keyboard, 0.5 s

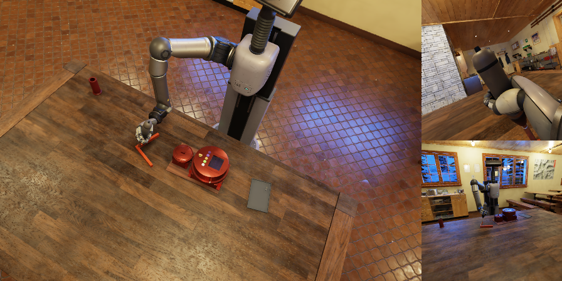R -181 1015 596, 15 23 -96, -93 -29 -21, 0, tips 14 38 102, 18 46 104, 4 46 103, -10 43 101. Base. Camera 1168, 9 85 52, 100 -10 0

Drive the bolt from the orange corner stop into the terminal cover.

> a17 r5 w1 k2 e7 l5
